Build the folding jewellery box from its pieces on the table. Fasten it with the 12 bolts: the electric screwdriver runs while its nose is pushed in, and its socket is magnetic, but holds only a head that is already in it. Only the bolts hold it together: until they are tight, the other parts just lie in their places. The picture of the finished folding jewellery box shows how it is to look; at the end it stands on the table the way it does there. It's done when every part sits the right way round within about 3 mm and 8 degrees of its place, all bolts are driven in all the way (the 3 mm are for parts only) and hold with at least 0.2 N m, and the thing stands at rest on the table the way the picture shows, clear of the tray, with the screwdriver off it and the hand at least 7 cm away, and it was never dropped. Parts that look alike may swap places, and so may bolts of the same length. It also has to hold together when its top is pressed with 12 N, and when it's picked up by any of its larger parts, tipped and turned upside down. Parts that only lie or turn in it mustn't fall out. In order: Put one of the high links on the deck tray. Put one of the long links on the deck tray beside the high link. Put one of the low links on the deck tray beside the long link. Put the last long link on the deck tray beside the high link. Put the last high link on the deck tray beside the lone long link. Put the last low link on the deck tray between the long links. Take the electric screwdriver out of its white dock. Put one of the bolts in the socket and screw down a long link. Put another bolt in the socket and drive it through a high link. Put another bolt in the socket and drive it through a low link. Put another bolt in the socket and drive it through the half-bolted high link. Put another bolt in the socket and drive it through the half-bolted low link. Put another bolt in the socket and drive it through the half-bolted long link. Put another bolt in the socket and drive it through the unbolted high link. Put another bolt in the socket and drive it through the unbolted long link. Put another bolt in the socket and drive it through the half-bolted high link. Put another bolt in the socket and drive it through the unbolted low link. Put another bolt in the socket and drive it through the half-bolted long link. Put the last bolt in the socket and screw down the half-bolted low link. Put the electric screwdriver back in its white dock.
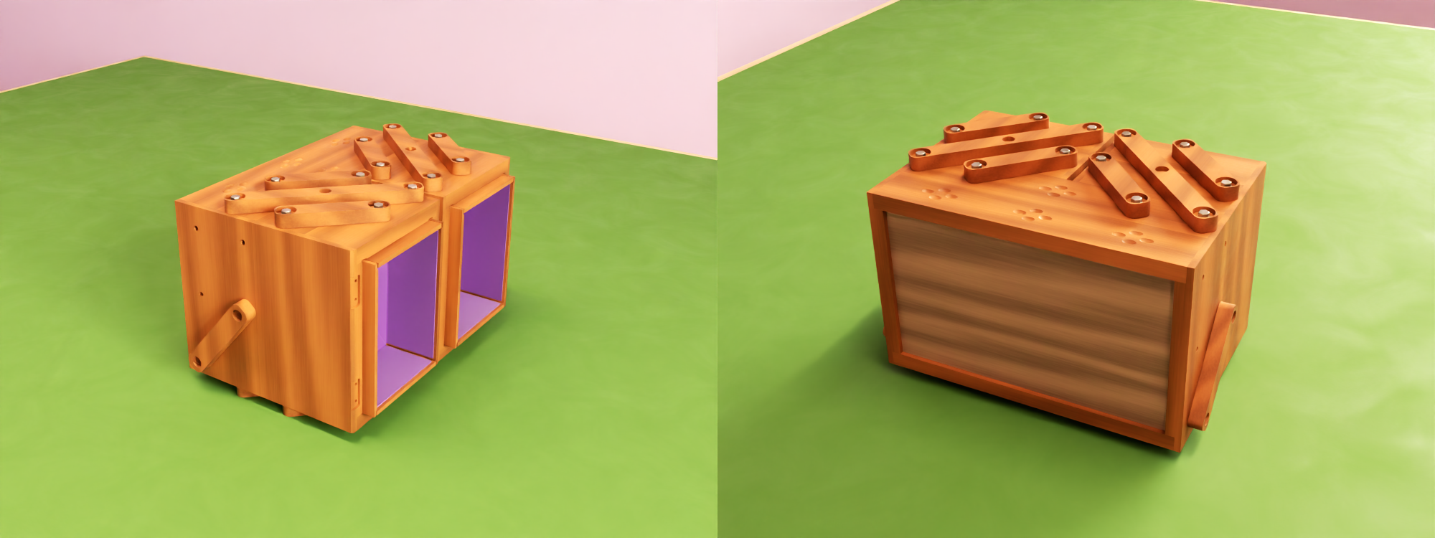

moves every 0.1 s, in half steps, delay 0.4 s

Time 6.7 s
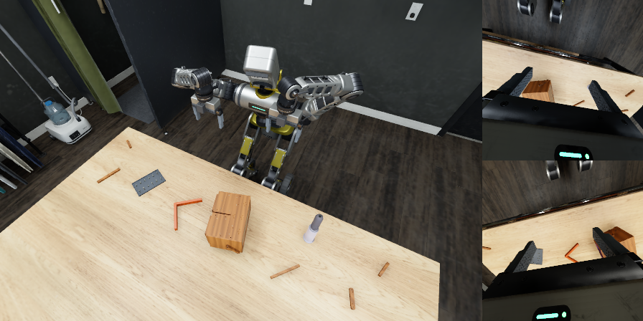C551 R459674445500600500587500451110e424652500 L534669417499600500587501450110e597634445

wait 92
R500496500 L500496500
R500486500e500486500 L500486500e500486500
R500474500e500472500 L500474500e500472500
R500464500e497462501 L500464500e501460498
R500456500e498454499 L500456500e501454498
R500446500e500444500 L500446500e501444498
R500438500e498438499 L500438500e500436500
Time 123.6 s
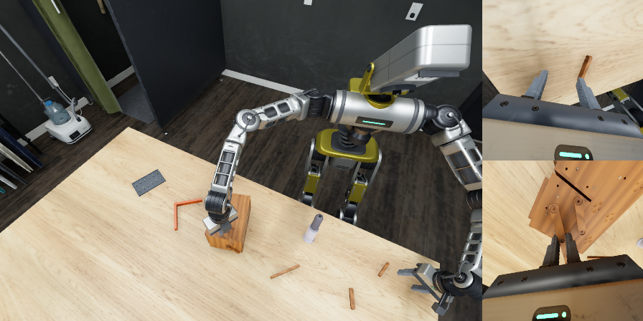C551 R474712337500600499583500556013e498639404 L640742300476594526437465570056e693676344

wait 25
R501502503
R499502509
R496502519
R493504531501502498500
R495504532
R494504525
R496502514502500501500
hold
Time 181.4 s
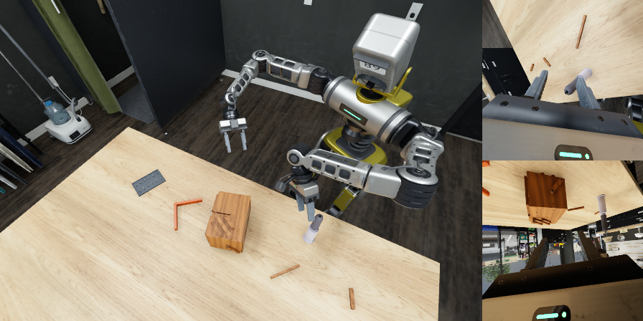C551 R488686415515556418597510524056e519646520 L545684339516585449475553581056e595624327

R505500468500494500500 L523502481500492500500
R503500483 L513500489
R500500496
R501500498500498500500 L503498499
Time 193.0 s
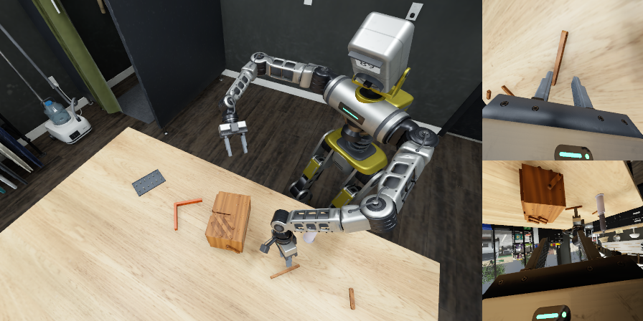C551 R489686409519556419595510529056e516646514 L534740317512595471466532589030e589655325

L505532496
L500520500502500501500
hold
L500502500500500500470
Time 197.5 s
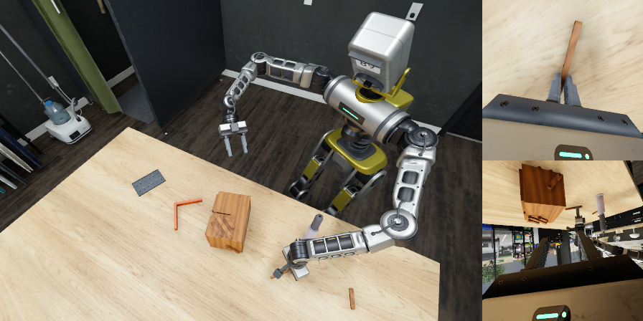C551 R489686409519556419595510529056e516646514 L539750312500600501466499594008e603662317

R536458480454484521500 L495410520520494514500
R538452479446484524500 L489404533532490524500
R540450477442486526500 L488406544542488530500
R540452477441488528495 L484408549547488531500
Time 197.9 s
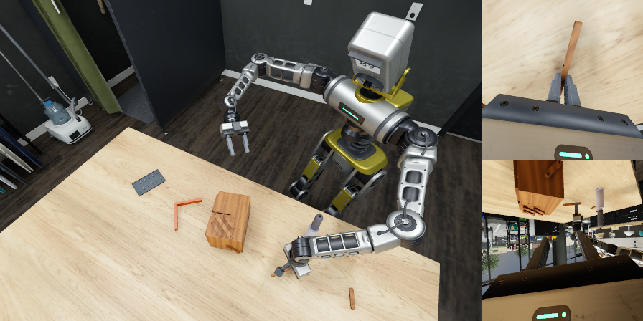C551 R492682407521546414593519533050e517648515 L539742313499600503465497594008e605659315

R538452479443492529500 L484410553547488531500
R537450478440498529500 L489410557548488529500e553496490
R536446475440502529500 L491410558551488528500
R536446475441506528500 L486412557551488528500
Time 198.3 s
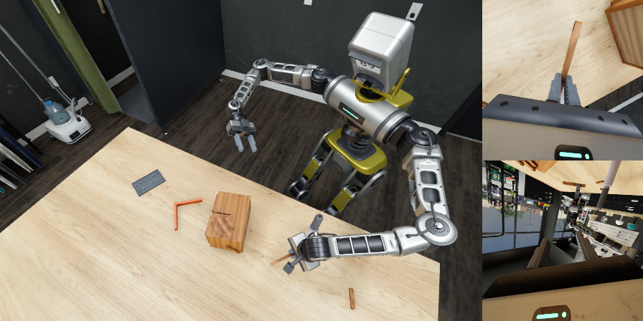C551 R501672402526513404583548529045e520656518 L536721321479594526462467586008e617653310

R536448475441510525500 L486414557549490527500
R533446476441512525503 L490410559550492526500
R531446476442516523500 L492410560552494527500
R528448477444520520500 L489410561552494527500
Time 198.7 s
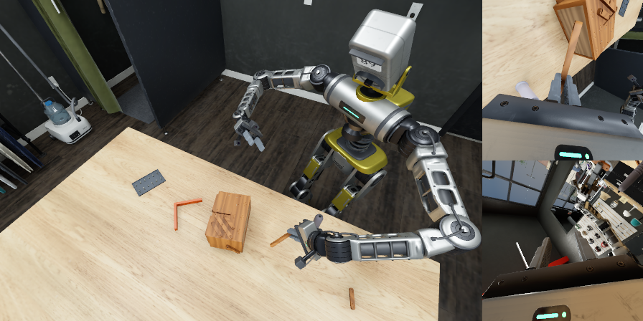C551 R509661397528476407569572503045e522669515 L534701333456572554466431564008e628652308

R523454474456518515500 L489412561553496525500
R519458469473512510503 L491414562553498525500
R512466472486506503496 L492414563553498525500
R507478481 L494414564553500525500e489546510
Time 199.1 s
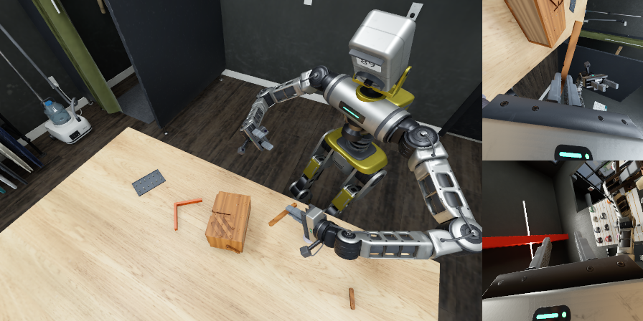C551 R516649392526443422554575462045e526688503 L531681346441537572480407531008e635656308

R504488489 L494414564553502525500
L493414566552502527500
L496418565550504526500
L499422563550506526500
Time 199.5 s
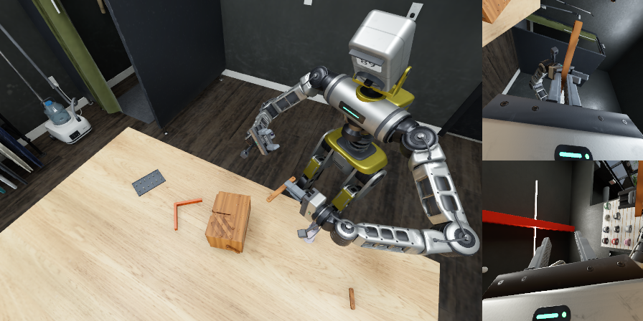C551 R520641386524430433546569445044e529697490 L529661359436496577498400492008e636664309

L501432557545506522500
L502446548538504518500
L502460536528504515500
L500476523518502509500
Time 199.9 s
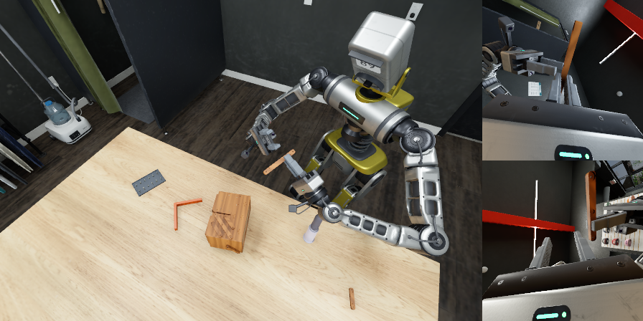C551 R520640385524430432546569445044e528698488 L528643373443455569515412456008e629678315

L498488511509502505500
hold
hold
L502500501500500500500
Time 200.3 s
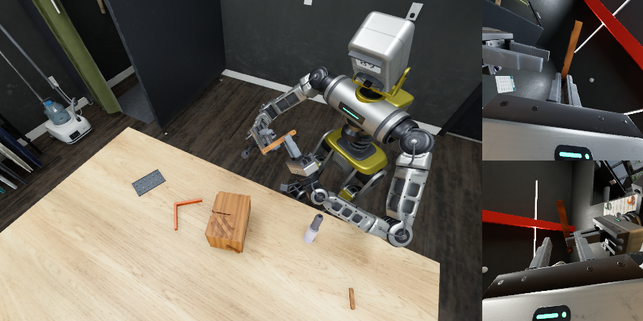C551 R520640385524430432546569445044e528698488 L528632382453432556524429434008e618694328

hold
hold
hold
hold
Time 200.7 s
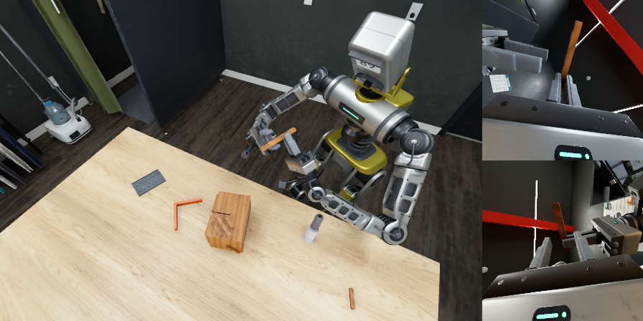C551 R520640385524430432546569445044e528698488 L528631383454430555525431432008e616696330

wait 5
R500500500500500500493
R503494495
R507486488500502500490
R511478481
R514472476
R511476478
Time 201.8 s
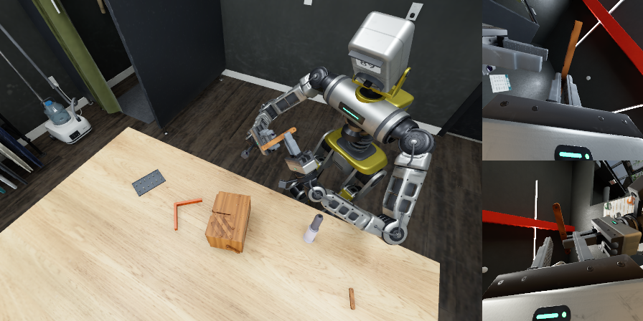C551 R520640385524430432546569445037e528698488 L528631383454430555525431432008e616696330

R506484487
R501492494
R501498498
hold
